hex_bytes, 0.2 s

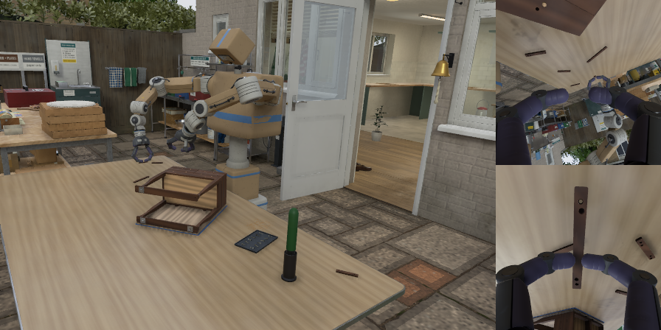R -553 582 1992, 16 96 -24, 82 1 57, 6, tips 0 -12 129, 0 11 129. L -306 423 1677, -42 71 57, -91 -27 -33, 21, tips 0 19 130, 0 -18 130. Base. Camera 654, 1 28 96, 100 -4 0

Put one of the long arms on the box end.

6D382380F818786645FFF8008008008008008007D882B89B80D7F9971D4C800800800800800800800800800
